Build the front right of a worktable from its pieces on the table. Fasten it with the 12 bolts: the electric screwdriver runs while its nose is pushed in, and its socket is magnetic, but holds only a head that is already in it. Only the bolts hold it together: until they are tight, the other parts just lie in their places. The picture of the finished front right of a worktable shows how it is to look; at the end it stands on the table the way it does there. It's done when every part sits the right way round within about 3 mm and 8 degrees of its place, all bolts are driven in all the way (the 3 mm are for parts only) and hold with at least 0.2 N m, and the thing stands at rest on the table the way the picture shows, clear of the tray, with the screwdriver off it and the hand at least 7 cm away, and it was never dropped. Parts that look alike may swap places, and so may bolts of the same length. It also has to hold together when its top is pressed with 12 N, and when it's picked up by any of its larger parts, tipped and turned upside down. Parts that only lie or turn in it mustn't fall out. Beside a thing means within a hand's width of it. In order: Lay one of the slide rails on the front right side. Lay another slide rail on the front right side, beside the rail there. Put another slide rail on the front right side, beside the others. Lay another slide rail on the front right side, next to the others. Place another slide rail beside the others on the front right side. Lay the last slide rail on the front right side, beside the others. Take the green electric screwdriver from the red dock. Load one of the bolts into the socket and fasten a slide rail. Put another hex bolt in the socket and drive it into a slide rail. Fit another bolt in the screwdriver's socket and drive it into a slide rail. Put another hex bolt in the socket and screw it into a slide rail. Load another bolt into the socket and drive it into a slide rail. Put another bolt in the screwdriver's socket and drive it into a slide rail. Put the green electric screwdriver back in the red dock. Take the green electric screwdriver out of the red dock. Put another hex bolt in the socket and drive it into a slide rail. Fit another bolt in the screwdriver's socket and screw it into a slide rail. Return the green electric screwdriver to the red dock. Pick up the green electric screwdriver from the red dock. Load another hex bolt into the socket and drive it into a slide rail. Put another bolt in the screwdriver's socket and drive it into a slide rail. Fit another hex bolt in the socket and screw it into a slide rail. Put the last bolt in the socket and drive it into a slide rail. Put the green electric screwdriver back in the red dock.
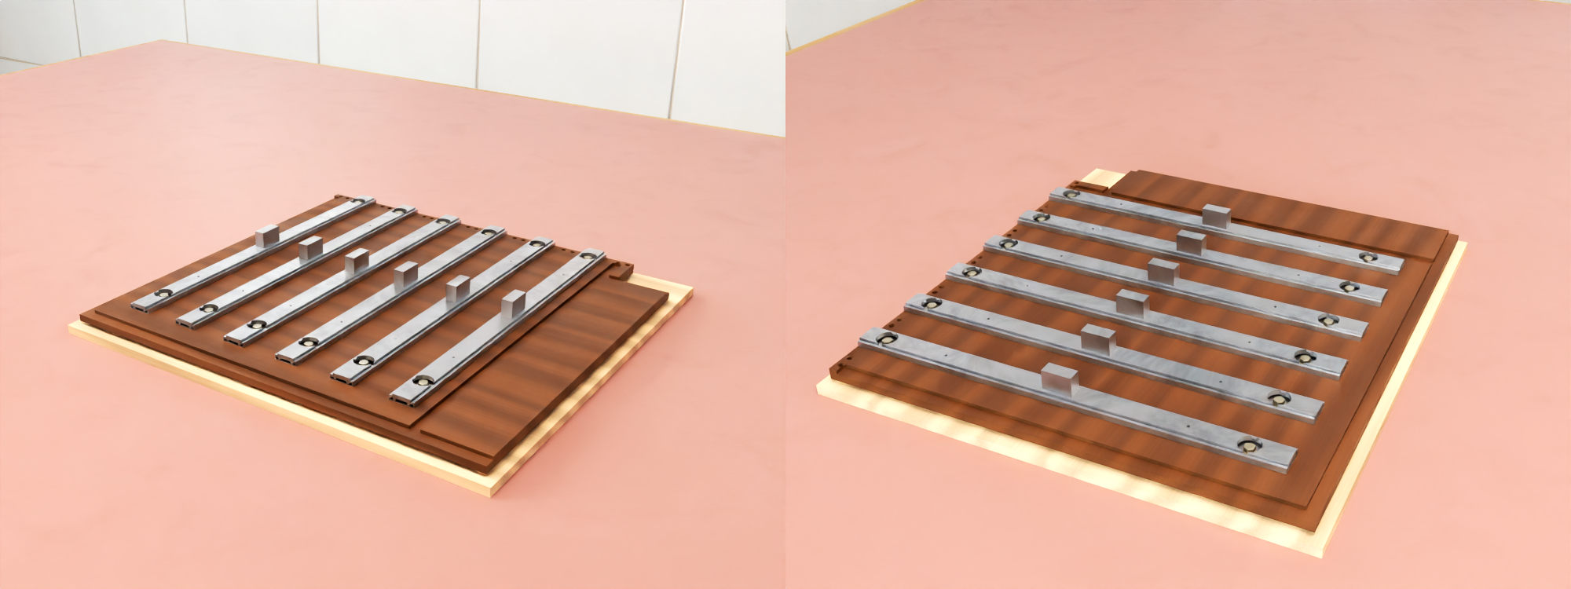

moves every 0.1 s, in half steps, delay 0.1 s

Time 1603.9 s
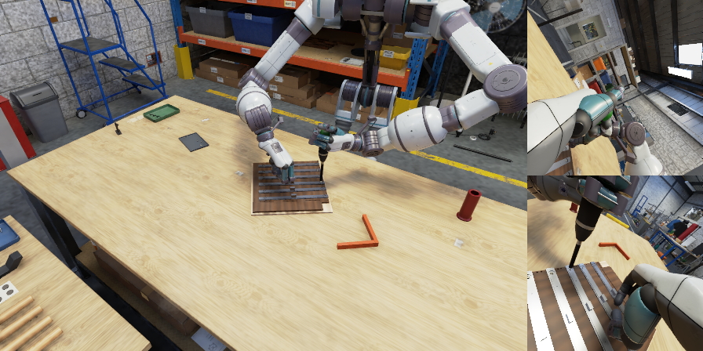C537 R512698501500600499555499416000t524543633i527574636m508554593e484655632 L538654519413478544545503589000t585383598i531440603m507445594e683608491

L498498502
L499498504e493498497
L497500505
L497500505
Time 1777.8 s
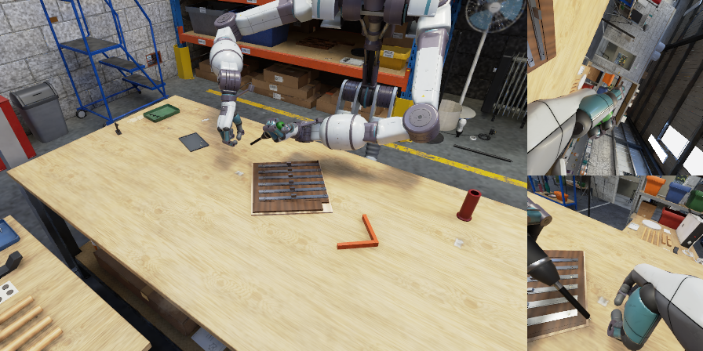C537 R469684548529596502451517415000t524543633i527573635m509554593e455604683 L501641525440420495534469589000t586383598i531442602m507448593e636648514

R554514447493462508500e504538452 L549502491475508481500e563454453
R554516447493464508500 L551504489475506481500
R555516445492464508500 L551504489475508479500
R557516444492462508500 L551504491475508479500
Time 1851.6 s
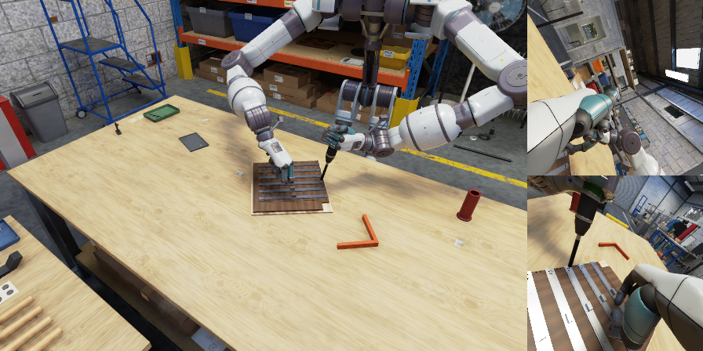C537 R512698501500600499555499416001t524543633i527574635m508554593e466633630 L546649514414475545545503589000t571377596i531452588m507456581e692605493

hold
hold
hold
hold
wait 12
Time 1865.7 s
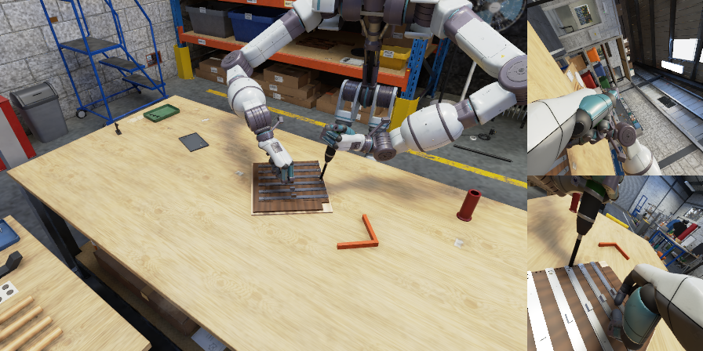C537 R512698501500600499555499416001t524543633i527574635m508554593e466633630 L546648515420475555556503583000t571377596i531453587m507456581e691601491

hold
hold
hold
hold
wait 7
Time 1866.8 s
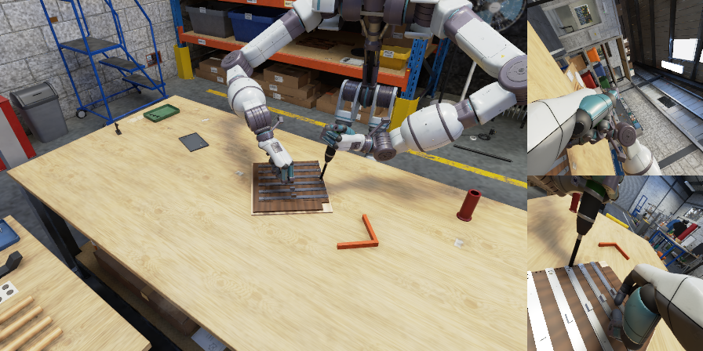C537 R512698501500600499555499416001t524543633i527574635m508554593e466633630 L546648515420475555556503583000t571377596i531453587m507456581e691601491

hold
hold
hold
hold
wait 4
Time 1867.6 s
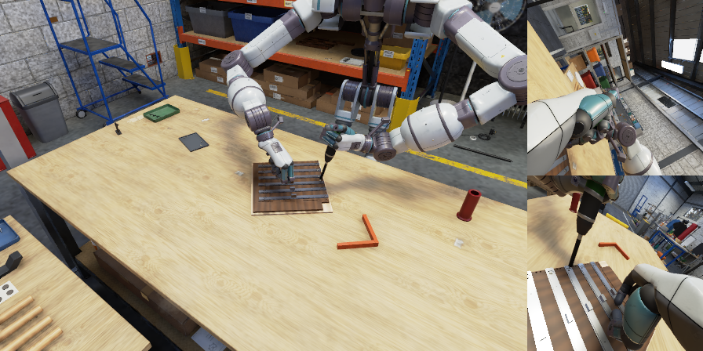C537 R512698501500600499555499416001t524543633i527574635m508554593e466633630 L546648515420475555556503583000t571377596i531453587m507456581e691601491

hold
hold
hold
hold
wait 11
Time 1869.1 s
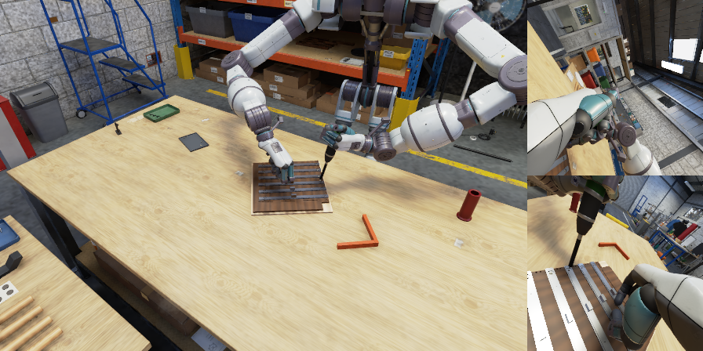C537 R512698501500600499555499416001t524543633i527574635m508554593e466633630 L546648515420475555556503583000t571377596i531453587m507456581e691601491

hold
hold
L498500502498500498500
L497500505495500497500
L497502505
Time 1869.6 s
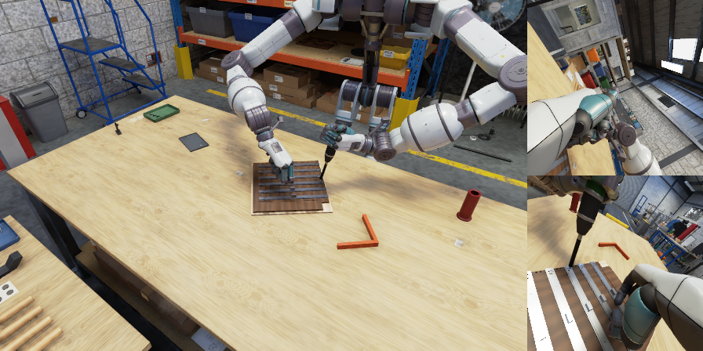C537 R512698501500600499555499416001t524543633i527574635m508554593e466633630 L546648516420475555556504583000t571377596i531453587m507456581e691601491

L498504502
L498506500500498498500
L498504500
L500502500498496498500
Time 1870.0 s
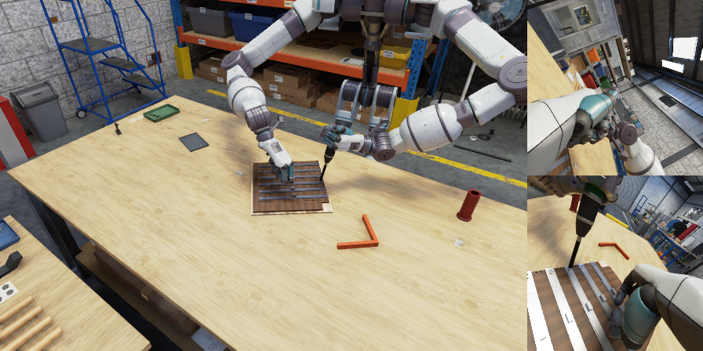C537 R512698501500600499555499416001t524543633i527574635m508554593e466633630 L545649516420476555555504583000t571377596i531453587m507456581e691601491

L500502500498494498500
L500502500500494498500
L498502500500496498500
L498502500500496498500
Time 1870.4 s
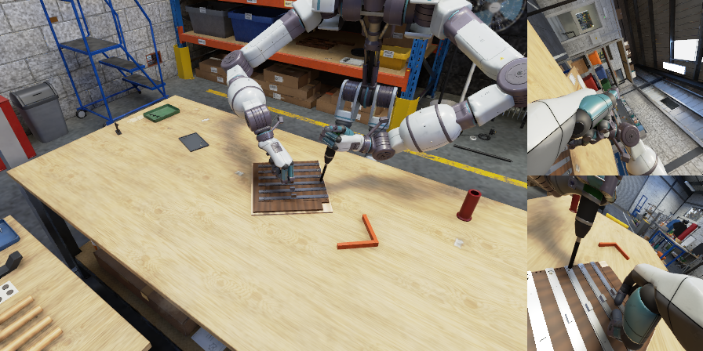C537 R512698501500600499555499416001t524543633i527574635m508554593e466633630 L545650516418477552552504585000t571377596i531453587m507456581e691603491

L498502500498496500500
L500502502498494500500
L500502502500494498500
L498502500500496498500
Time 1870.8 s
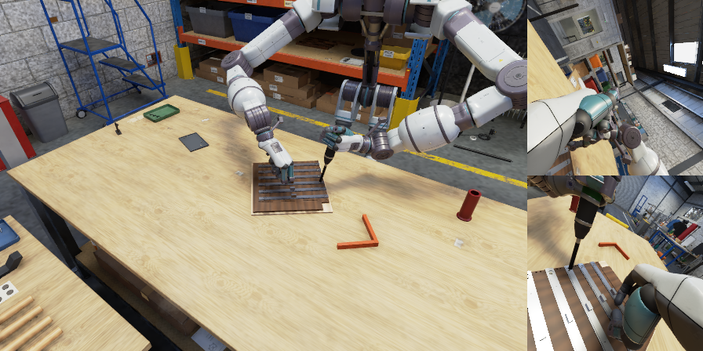C537 R512698501500600499555499416001t524543633i527574635m508554593e466633630 L545651516416477549549504587000t571377596i531453587m507456581e691605492

L498502500500496498500e494502499
L498502500500496500500
L500502500500496500500
L500504500500496500500
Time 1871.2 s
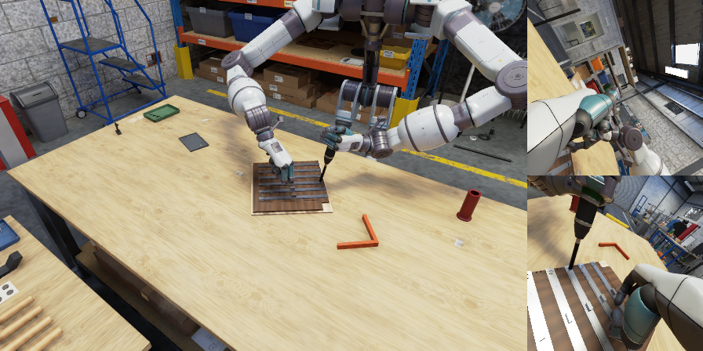C537 R512698501500600499555499416001t524543633i527574635m508554593e466633630 L544651516414477546547505588000t571377596i531453587m507456581e691605492

hold
L500504502
hold
hold
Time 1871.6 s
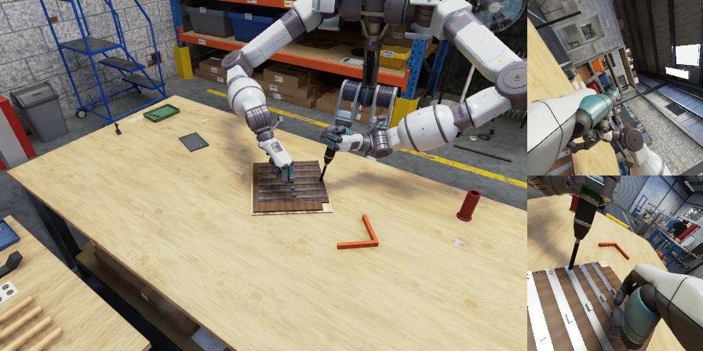C537 R512698501500600499555499416001t524543633i527574635m508554593e466633630 L545651516414478545545505589000t571377596i531453587m507456581e691606492

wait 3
L500502500
L500496500
L500492498
L500488498
L500484500
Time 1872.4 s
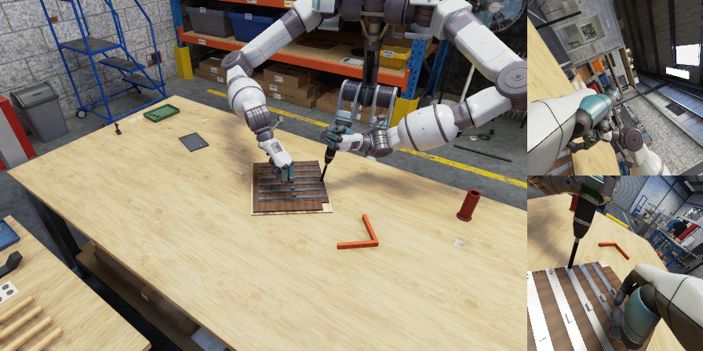C537 R512698501500600499555499416001t524543633i527574635m508554593e466633630 L545651516414478545545504589000t571377596i531453587m507456581e691606492

L500486502
L500492502
hold
L500498500
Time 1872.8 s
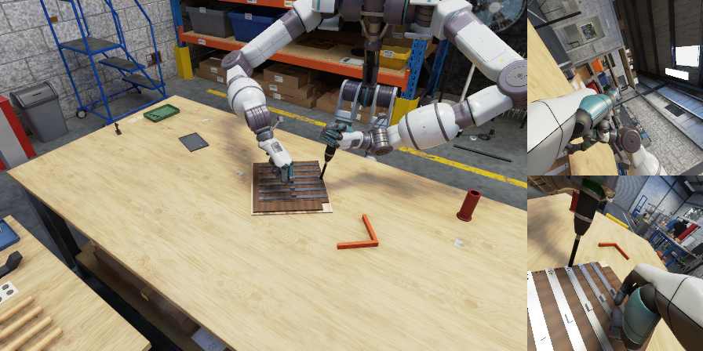C537 R512698501500600499555499416001t524543633i527574635m508554593e466633630 L545648516414477545545504589000t571377596i531453587m507456581e692605492

hold
hold
hold
hold
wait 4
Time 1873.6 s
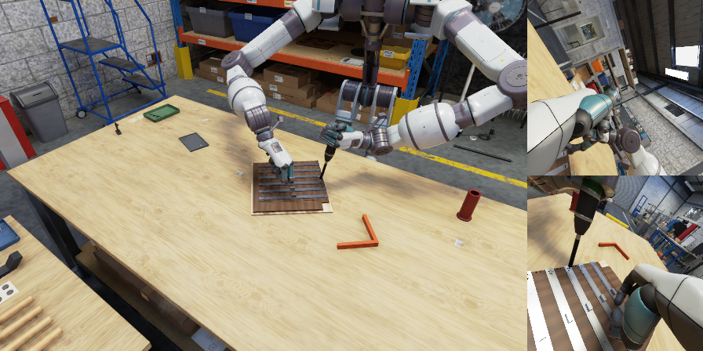C537 R512698501500600499555499416001t524543633i527574635m508554593e466633630 L545648516414477545545504589000t571377596i531453587m507456581e692605492

hold
hold
hold
hold
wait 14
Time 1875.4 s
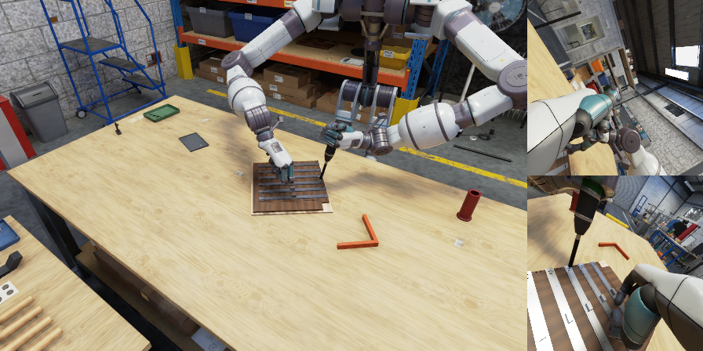C537 R512698501500600499555499416001t524543633i527574635m508554593e466633630 L545648516414477545545504589000t571377596i531453587m507456581e692605492

hold
hold
hold
hold
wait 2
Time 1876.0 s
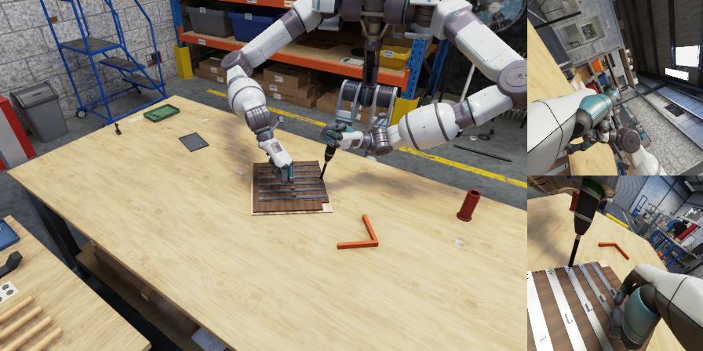C537 R512698501500600499555499416001t524543633i527574635m508554593e466633630 L545648516414477545545504589000t571377596i531453587m507456581e692605492

hold
hold
hold
hold
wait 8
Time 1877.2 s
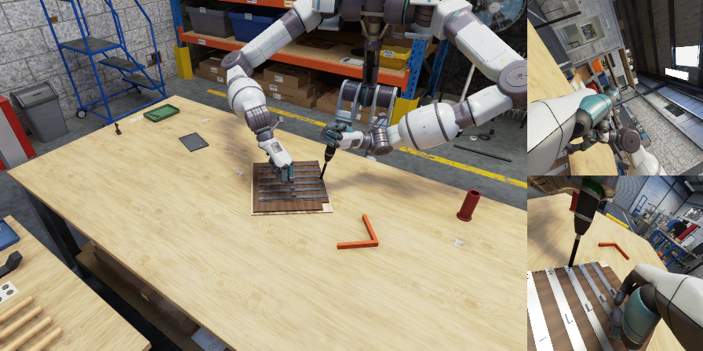C537 R512698501500600499555499416001t524543633i527574635m508554593e466633630 L545648516414477545545504589000t571377596i531453587m507456581e692605492

hold
hold
hold
hold
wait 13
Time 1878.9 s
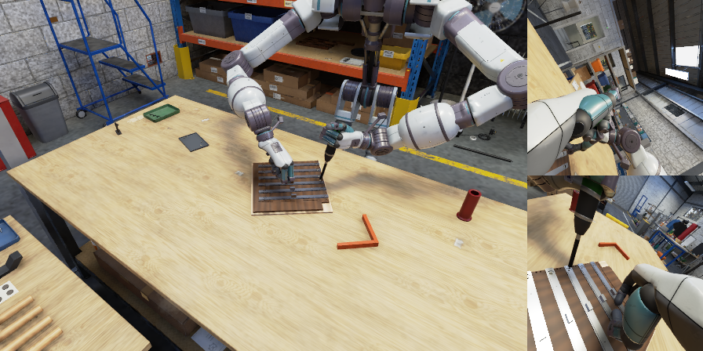C537 R512698501500600499555499416001t524543633i527574635m508554593e466633630 L545648516414477545545504589000t571377596i531453587m507456581e692605492

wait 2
L500498500500500498500
L497498497501500496500
L495500495
L495504497
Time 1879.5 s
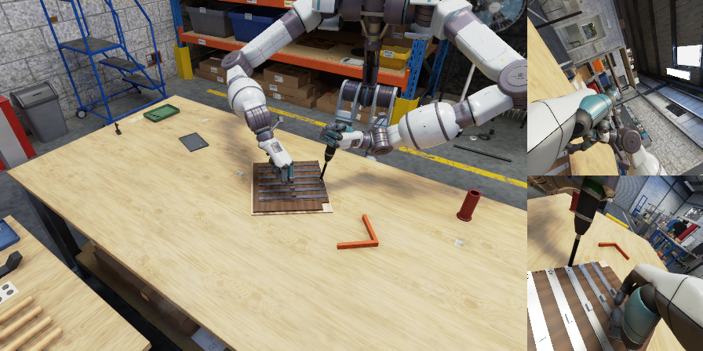C537 R512698501500600499555499416001t524543633i527574635m508554593e466633630 L544648515414477545545503589000t571377596i531453587m507456581e692605492

L498506498500500498500
L500504500500502498500
L500502502500504498500
L500502502500504498500
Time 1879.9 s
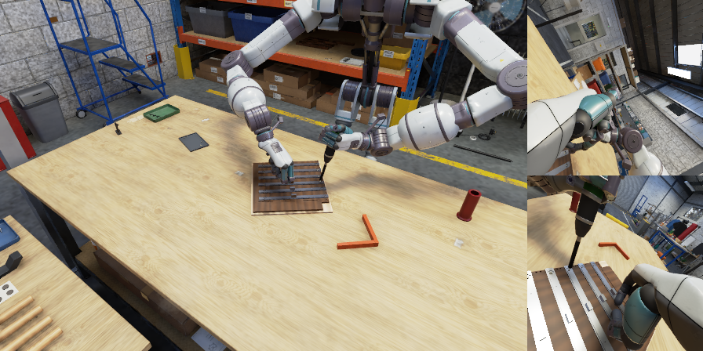C537 R512698501500600499555499416001t524543633i527574635m508554593e466633630 L544649515414477546546502589000t571377596i531453587m507456581e692605492

L500502500500504498500
L500502500498504498500e493490495
L500502500498506498500
L502502500500506498500
